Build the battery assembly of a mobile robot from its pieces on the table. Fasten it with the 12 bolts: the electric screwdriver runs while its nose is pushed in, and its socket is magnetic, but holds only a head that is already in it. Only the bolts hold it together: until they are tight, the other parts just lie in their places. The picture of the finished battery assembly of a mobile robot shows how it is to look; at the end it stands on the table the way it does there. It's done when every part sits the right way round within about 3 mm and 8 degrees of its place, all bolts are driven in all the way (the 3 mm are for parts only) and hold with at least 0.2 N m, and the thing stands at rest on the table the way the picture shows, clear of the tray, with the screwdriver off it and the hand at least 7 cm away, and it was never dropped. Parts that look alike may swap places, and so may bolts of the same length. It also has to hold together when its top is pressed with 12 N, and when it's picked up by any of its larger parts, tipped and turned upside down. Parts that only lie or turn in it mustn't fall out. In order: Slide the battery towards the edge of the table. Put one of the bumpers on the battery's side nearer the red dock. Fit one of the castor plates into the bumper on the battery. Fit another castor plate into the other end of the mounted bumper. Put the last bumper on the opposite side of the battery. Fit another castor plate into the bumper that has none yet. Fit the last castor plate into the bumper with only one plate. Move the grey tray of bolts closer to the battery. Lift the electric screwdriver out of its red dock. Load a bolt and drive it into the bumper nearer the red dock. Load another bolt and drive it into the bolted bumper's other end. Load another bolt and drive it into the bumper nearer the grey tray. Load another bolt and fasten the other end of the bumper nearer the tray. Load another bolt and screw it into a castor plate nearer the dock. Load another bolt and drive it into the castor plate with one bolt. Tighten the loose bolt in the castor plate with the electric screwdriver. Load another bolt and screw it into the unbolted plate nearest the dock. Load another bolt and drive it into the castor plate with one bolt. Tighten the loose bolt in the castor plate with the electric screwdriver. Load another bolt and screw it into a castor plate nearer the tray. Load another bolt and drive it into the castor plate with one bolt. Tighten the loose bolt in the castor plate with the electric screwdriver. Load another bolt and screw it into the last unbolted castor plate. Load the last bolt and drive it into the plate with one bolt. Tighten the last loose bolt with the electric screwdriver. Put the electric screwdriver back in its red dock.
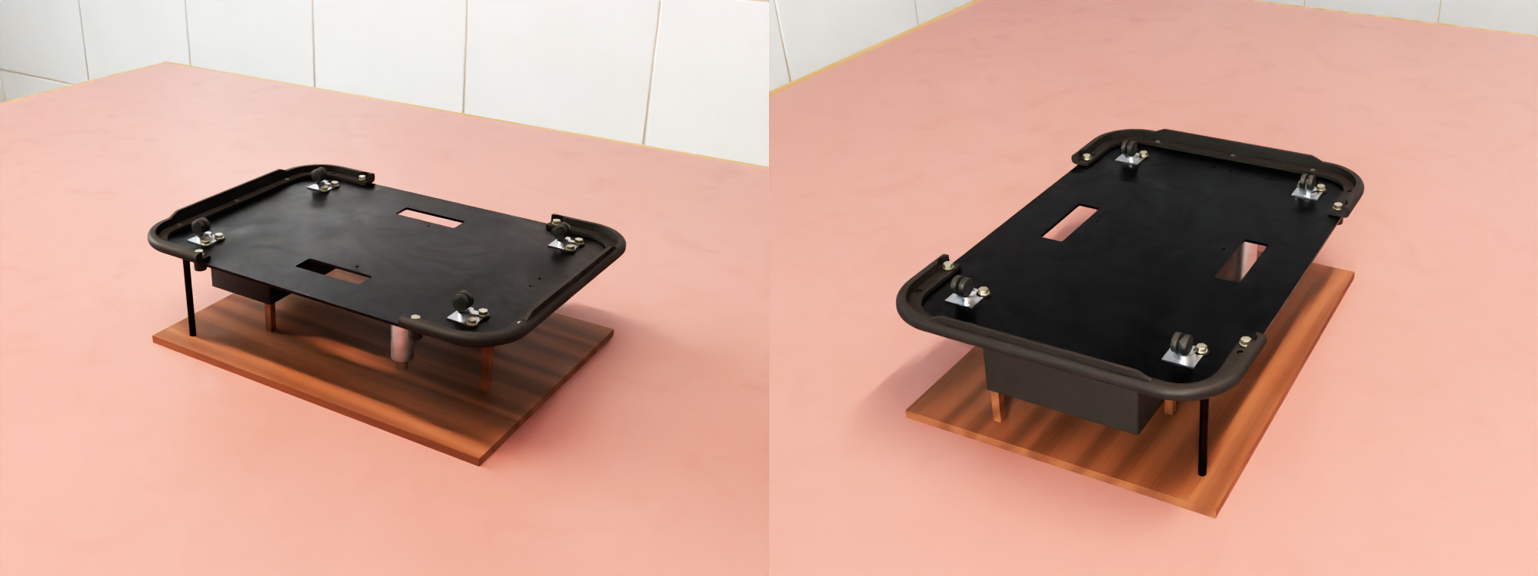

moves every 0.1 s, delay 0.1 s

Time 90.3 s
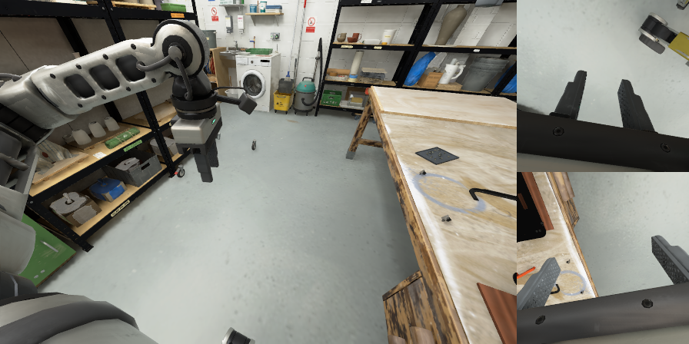C540 R570497294500600500407500538110e599476237 L482561322500600500492500400039e413526311 E522540

R507499493500502500500e505499492 L510499501500503500500 B500500476
R509499492500503500500 L511499502500503500500 B499500468
R509500492500504500500 L513501502500503500500 B499500461
R509501492500503500500 L512501501500503500500 B500500455
R508500492500503500500e504499490 L512500501500503500500 B500500448
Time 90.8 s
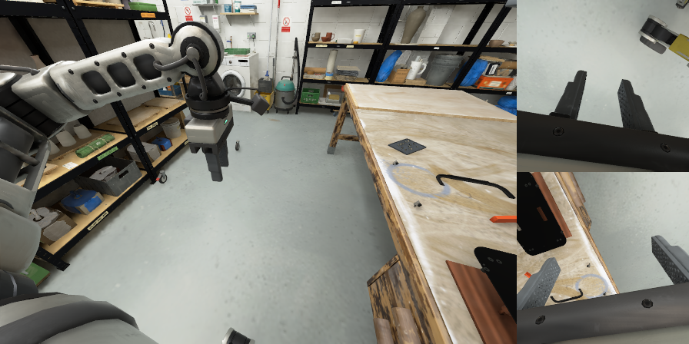C540 R574497290500600500410500543110e602476233 L488561323500600500487500401039e419524315 E522540

R507500493500503500500 L511500502500503500500 B500500442
R507499492500503500500 L510499501500503500500 B500500437
R506500493500503500500 L510500501500503500500 B500500432
R506500494500502500500e502499491 L509500501500502500500 B500500428
R505500494500502500500 L508500500500502500500 B500500424
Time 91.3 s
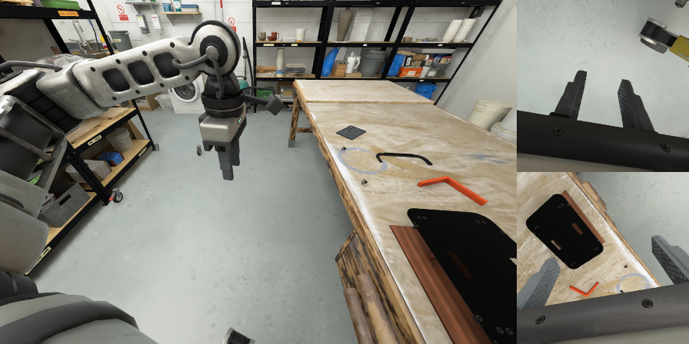C540 R577497286500600500412500548110e604476228 L494561323499600500481500402039e424524317 E522540

R504500494 L506500500501502500500 B500500422
R504500496500501500500 L505500500501502500500 B500500420
R503499497500501500500 L504500500 B500500418
R502499497500501500500 L503500500500501500500 B500500417
R501500498500501500500 L502500500 B500500417
